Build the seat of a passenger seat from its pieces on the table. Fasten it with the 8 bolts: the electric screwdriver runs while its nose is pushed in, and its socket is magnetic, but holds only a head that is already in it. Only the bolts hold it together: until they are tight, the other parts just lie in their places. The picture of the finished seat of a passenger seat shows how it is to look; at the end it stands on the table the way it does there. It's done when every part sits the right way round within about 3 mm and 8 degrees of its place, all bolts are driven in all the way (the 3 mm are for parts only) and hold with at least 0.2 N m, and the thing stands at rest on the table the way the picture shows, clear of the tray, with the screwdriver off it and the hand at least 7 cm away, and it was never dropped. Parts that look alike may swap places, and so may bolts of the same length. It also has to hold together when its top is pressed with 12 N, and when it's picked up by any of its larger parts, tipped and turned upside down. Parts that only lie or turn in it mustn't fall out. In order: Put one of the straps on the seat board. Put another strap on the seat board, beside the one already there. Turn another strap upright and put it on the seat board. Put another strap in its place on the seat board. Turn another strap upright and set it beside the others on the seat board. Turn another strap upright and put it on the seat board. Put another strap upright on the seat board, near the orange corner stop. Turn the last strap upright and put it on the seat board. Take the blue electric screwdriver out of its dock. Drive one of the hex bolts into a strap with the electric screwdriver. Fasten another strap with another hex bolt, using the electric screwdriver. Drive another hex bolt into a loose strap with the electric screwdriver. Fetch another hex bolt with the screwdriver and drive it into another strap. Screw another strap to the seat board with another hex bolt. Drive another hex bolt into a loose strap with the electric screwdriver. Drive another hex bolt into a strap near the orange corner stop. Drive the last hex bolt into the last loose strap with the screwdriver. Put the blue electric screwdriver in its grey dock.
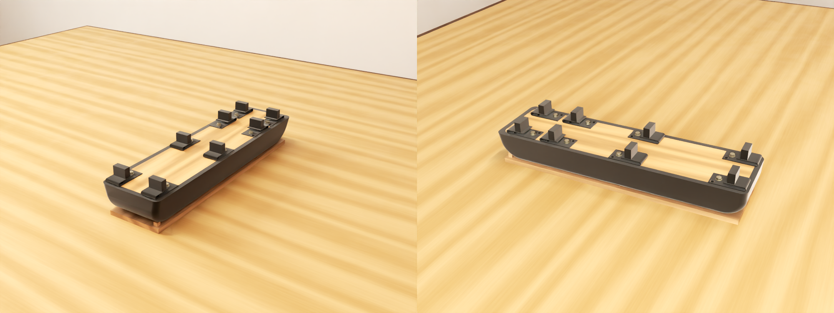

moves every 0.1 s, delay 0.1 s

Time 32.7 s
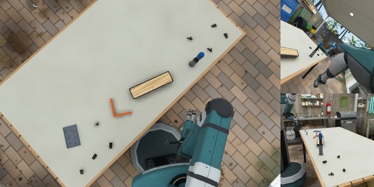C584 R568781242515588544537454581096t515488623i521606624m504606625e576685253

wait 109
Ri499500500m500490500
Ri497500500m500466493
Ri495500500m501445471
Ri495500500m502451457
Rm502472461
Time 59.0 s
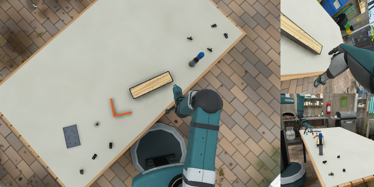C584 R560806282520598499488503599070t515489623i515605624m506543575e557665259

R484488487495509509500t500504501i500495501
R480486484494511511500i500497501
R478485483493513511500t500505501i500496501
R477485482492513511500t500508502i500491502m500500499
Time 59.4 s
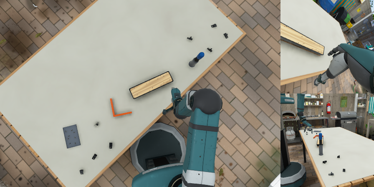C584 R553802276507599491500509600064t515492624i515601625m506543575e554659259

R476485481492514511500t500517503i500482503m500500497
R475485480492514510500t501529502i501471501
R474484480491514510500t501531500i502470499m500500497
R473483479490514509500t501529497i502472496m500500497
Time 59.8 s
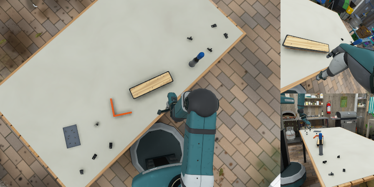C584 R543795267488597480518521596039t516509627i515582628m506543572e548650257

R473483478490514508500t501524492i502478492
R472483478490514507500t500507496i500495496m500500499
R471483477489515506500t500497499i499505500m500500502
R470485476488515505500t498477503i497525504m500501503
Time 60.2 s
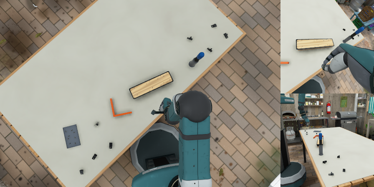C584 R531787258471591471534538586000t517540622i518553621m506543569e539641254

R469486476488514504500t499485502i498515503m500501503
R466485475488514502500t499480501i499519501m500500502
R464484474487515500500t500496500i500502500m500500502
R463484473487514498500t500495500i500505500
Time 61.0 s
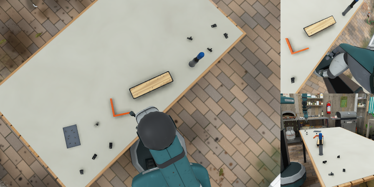C584 R501773234455579458564561546027t515518624i515576625m506544574e509626237

R460483470493511487500t502522495i502480495m500500497
R461484470495510486500t503532489i504470490
R462486471498510485500t502524491i503477492m500500497
R462488472500509484500t498484504i497515504m500500502
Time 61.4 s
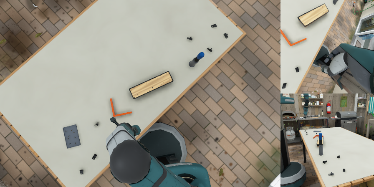C584 R483766219463583457582551528000t517539620i518556621m506544572e493620219

R463490474502509484500i497518506m500500503
R465491475504509484500m500500502
R467491476506509485500i499506501m500500501
R469491476507508486500m500500501
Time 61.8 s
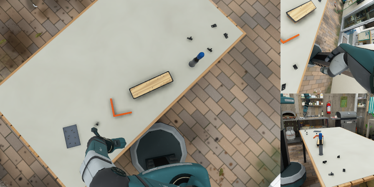C584 R468761206479591465594528516016t515525624i516569626m506544574e482622203

R470491477508508487500
R472492480509508488500
R476494484508507490500
R484496490506505493500
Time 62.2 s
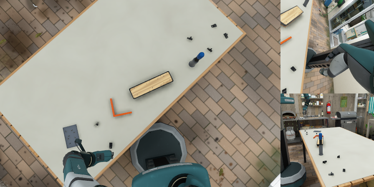C584 R455758196495598479600507507019t515523624i515570625m506544574e474627191

R491497495503503496500
R497498498501501499500
R500500500
hold
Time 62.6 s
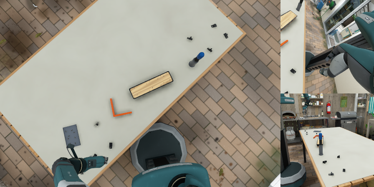C584 R451756193501599486600499502019t515522624i515570625m506544574e471631187

hold
hold
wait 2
R500503500
R500508500
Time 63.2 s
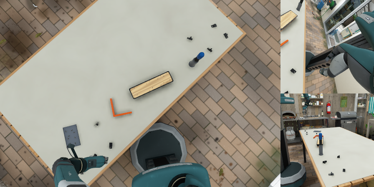C584 R451756193501599485600500502019t515522624i515570625m506544574e471631188

R500512500e501513500
R500516500e502518499
R501519500e503522499
R500522500e502524500
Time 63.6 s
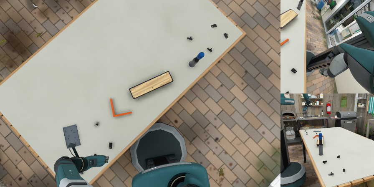C584 R451762193501599485600500502019t515522624i515570625m506544574e470636188

R500526500e501528500
R500530500e501531500
R500532500e502534499
R500534500e504537499
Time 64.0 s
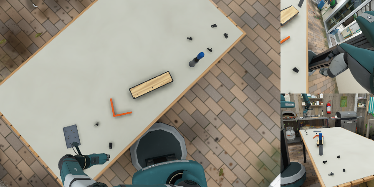C584 R450773193501599485600500502019t515522624i515570625m506544574e470647188

R501536500e505540499
R501537500e507542499
R500538500e510544498
R500537500e512545498
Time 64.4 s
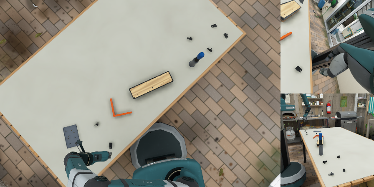C584 R451789193501599485600499502019t515522624i515570625m506544574e468661188

R501537500e514546497
R500536500e516546497
R500535500e518546496
R501533500e520545496
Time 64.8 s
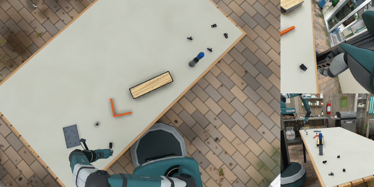C584 R450805193501599485600499502019t515522624i515570625m506544574e466677189

R501531500e522543496
R500528500e523541496
R500525500e524539495
R500521500e525535495
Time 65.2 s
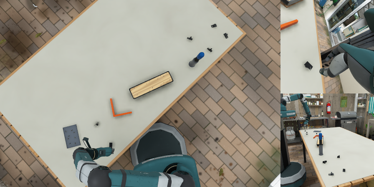C584 R450819193501599485600499502019t515522624i515570625m506544574e465690189

R501517500e525532495
R501513500e525528495
R501509500e524523495
R500505500e522519496
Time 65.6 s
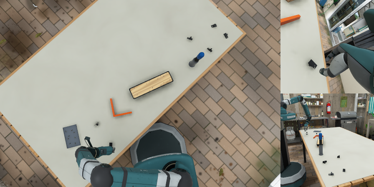C584 R450827193501599485600499502019t515522624i515570625m506544574e465698189

Re520515496
Re518511496
Re515509497
Re511508498
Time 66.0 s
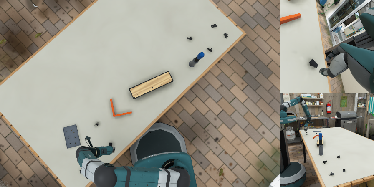C584 R450828193500599485600500502019t515522624i515570625m506544574e468701188

Re507506498
Re505505499
Re506506499
hold
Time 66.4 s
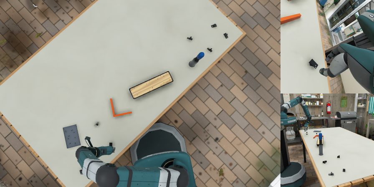C584 R450828193500599485600500502019t515522624i515570625m506544574e469701188

R501503500
R501507500
R500512500
R500515500
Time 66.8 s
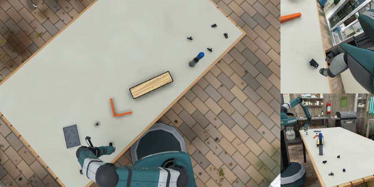C584 R451830193501599485600500502019t515522624i515570625m506544574e469702188

R500514500500500500500
R501511500
R501507500
hold
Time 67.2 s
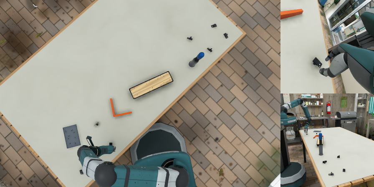C584 R451835193501599485600499502019t515522624i515570625m506544574e467707188

R500501500
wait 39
R501501502500501500500
R501503505
R502507508500502500500
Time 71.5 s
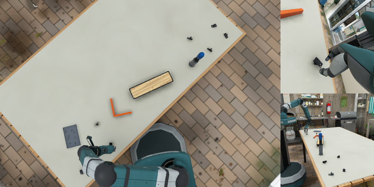C584 R451836193501599485600500502019t515522624i515570625m506544574e467708189

R502510510500503500500
R501510509500503500500
R501509506
R500506503500501500500
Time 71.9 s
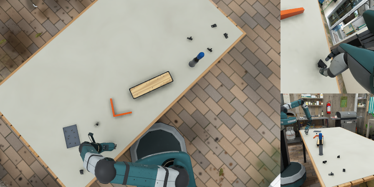C584 R451840197500599485600499498019t515522624i515570625m506544574e466711192

R500504502
hold
hold
Rt500505500i500496500
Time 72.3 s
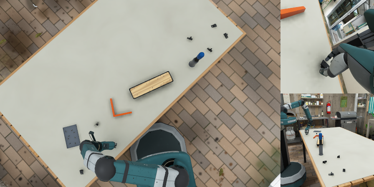C584 R451842198500599485600499497019t515522624i515570625m506544574e466713193

hold
Rt500505500i500495500
Rt500504500i500495500
Rt500504500i500495500
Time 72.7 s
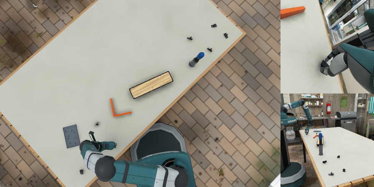C584 R451842198500599485600499497013t515527624i515567625m506544574e466713193

Rt500504500i500495500
R500500500t500504500i500495500
Rt500501500i500498500
Rt500504498i501495498m500500499
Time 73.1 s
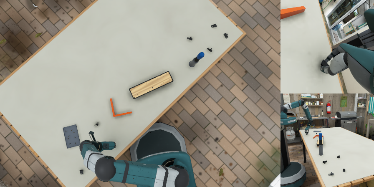C584 R451842198500599485600499497008t515530625i515562626m506544574e466713193

Rt501509497i502491497m500500497
Rt501510497i502490497
Rt501511497i501491497m500500497
Rm500500497
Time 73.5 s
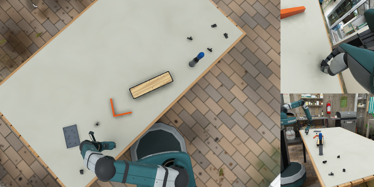C584 R451842198500599485600499497006t515531624i516561625m506544572e466713193

Rm500500497
Rm500500497
Rm500500497
Rm500500497
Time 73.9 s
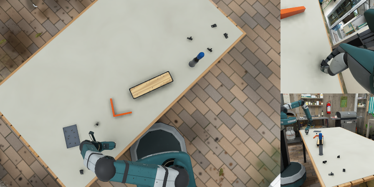C584 R451842198500599485600499497006t515531624i516561625m507544568e466713193

R500499500m500500497
R500498500m500500497
R500496500m500500497
R499493500498498499500m500501498
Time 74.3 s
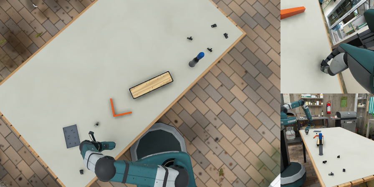C584 R451841198500599485600499497006t515531624i516561625m507544565e466713193

R498492500496496499500
R497494501493493498500
R496496502490491497500
R494499502488489497500
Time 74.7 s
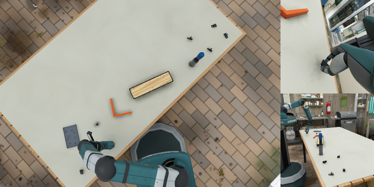C584 R450838198504597477600497505007t515531624i515561625m507545563e466712193

R493500502487489497500
R493501502486489497500
R494501502486489497500
R494502502486489497500
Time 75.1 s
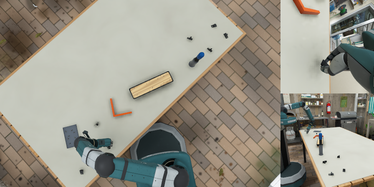C584 R448838198514591460597495523007t515531624i515561625m507545563e465718195

R493502502485489497500
R493502502485490498500
R494502501485490498500
R495503501485490498500
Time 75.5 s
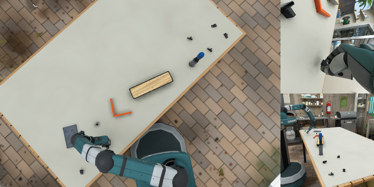C584 R445838198525579444592498539007t515531624i515561625m507545563e463727197

R494504501485491498500
R494504502484491498500
R495505502485492498500
R495505502487493499500
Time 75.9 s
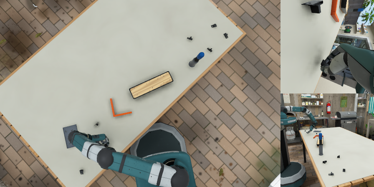C584 R443839198537564432586505551007t515531624i516561625m507545563e463738198

R496506502490495500500
R498507501494497500500
R499506501
R500504500
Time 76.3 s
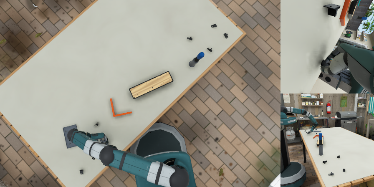C584 R442842198542554427582511555007t515531624i516561625m507545563e464749199

R501503500
R500501500500500500500
hold
hold
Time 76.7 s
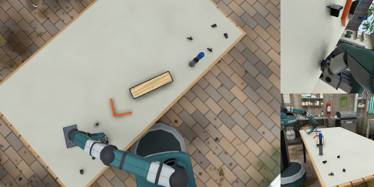C584 R442843198542554427582511555007t515531624i516561625m507545563e464751199

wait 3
Rt500509498
Rt500504499i500496499
Rt500499500i500501500
Rt500498500i500502500
hold
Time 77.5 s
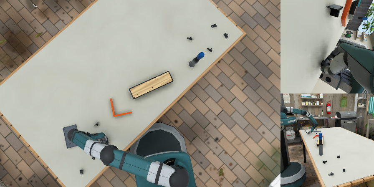C584 R442843198542554427582511555008t515530624i515562625m507545563e464751199

hold
hold
Rt501497500i500503500
hold
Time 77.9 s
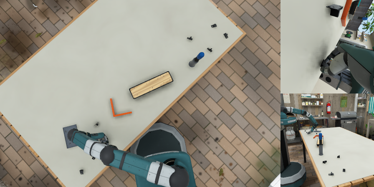C584 R442843198542554427582511555010t515529624i516563625m507545563e464751199

Rt500498500i500504500m500500502
Rm500499506
R501499500t500499500i500502500m500498508
R501498500t500498500i500502500m500499508
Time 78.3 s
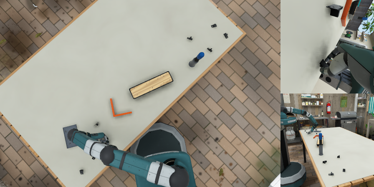C584 R442843198542554427582511555014t515526624i516567625m507545565e464751199

R500496501i500502500m500499504
R499493501t500498500i500502500m499500502
R500490500m499500502
R501489499
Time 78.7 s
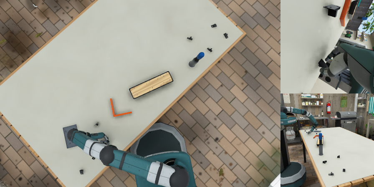C584 R442841198541554427583511555016t515525624i516569625m507543573e464749199

R500490500
R500493500
R500495500
hold
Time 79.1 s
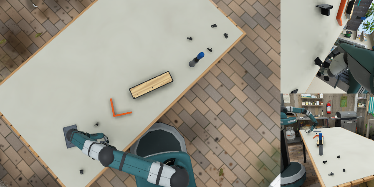C584 R442837198541555427583511555017t515524624i516570625m506543574e463744199

hold
hold
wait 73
R500499500499499502500
R500498499498498504500
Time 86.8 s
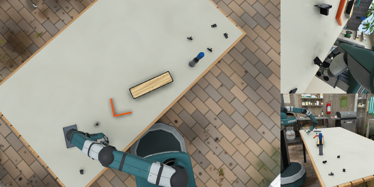C584 R442836198542554427583511555017t515524624i516570625m506543574e463744199

R499495498498497508500
R497492497497495512500
R496490496497494515500
R496490495497492516500
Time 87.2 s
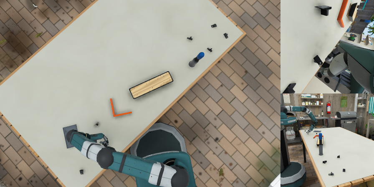C584 R441835198539556427578522559018t515524624i516570625m506543574e463735199

R496490495497492517500
R496490496497491517500
R496490496497491516500
R496490495498491516500
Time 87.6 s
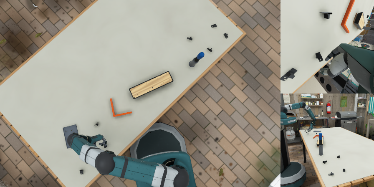C584 R439831196533562428562543565018t515524624i516570625m506543574e465718197

R496492495498490516500
R496494495499490516500t500501500
R497496495499490516500t500500501
R497497495499489515500
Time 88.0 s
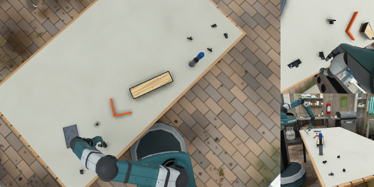C584 R437828194528567431540557571017t515524624i516570625m506543574e469706195

R497498495500489515500t500499500
R496499496500489515500
R496499496501489515500
R496499495501489515500
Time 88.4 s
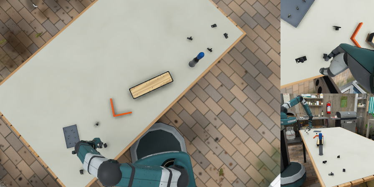C584 R435827192524572435513564576018t515524624i516570625m506543574e472697192

R496499495502488515500
R497499496502488515500t500501500
R497499496503489514500t500505499i500497499m500500499
R497499496503489514500t500509499i500493499m500500497
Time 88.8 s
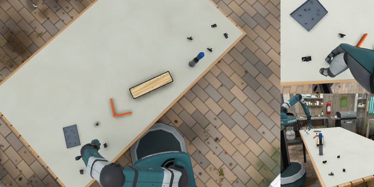C584 R433827190518578440485562577018t515523624i516570625m506543574e475692190

R497500496504488514500t501510498i501491498
R497500496504488515500t500497501i499502501m500500501
R497502495505489514500t500493501
R497505494505489514500
